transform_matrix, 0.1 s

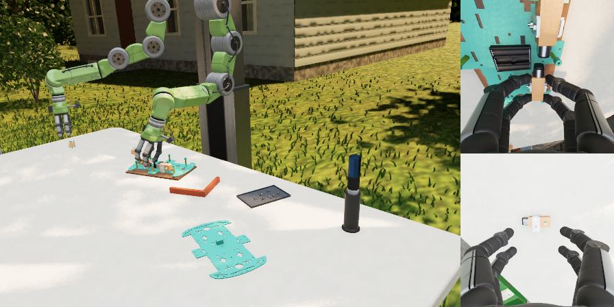R 535 -419 75, 4 9 -99, 42 90 10, 75, tips 18 -46 147, 18 45 147, -18 45 147, -18 -45 147. L 452 166 43, 31 -21 -93, 90 39 21, 19, tips 18 19 146, 18 -17 146, -18 -14 146, -18 15 147. Base. Camera 1157 1428 550, -64 -70 -33, -72 69 -5
right matrix: -0.906 0.422 0.039 0.535 0.424 0.901 0.092 -0.419 0.003 0.100 -0.995 0.075; gripper: 0.075; thumb: 0.018 -0.046 0.147; index: 0.018 0.045 0.147; middle: -0.018 0.045 0.147; ring: -0.018 -0.045 0.147
left matrix: -0.314 0.899 0.305 0.452 0.898 0.385 -0.211 0.166 -0.307 0.208 -0.929 0.043; gripper: 0.019; thumb: 0.018 0.019 0.146; index: 0.018 -0.017 0.146; middle: -0.018 -0.014 0.146; ring: -0.018 0.015 0.147
base: 0.000 0.000 0.000

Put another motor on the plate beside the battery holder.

right matrix: -0.906 0.422 0.039 0.534 0.424 0.901 0.092 -0.419 0.004 0.100 -0.995 0.075; index: 0.018 0.046 0.147; middle: -0.018 0.046 0.147; ring: -0.018 -0.046 0.147
left matrix: -0.332 0.910 0.249 0.452 0.892 0.389 -0.231 0.166 -0.307 0.145 -0.941 0.041; gripper: 0.005; thumb: 0.018 0.008 0.142; index: 0.018 -0.001 0.140; middle: -0.018 0.002 0.139; ring: -0.018 -0.002 0.141
